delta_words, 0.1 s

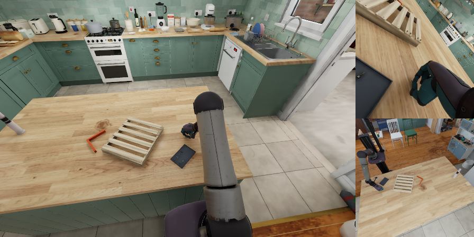R 64 796 607, -3 100 2, -80 -3 60, 0, tips 18 39 106, 19 52 108, 7 44 67, -10 41 60, -21 41 54. Base. Camera 807, 0 71 70, 100 0 0

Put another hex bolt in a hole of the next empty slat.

R right 1 down 10 away 8 cw 5t500502499i501498498m500500500r500500500l501499501
